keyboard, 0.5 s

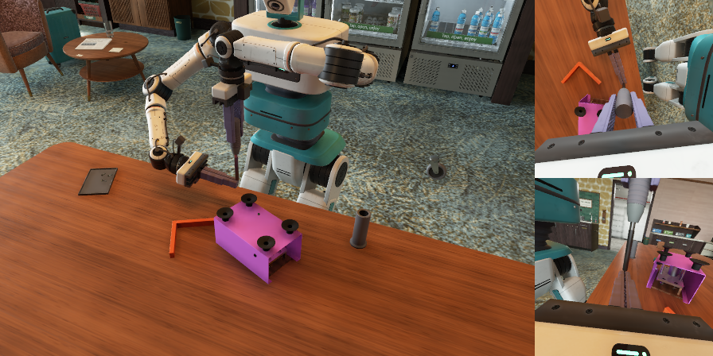R -100 759 1024, 94 15 -31, -32 0 -95, 1. L -90 586 1021, 0 100 0, 47 0 88, 32. Base. Camera 837, 0 59 81, 100 0 0

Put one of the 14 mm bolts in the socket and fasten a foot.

R> a1 z12 L> x10
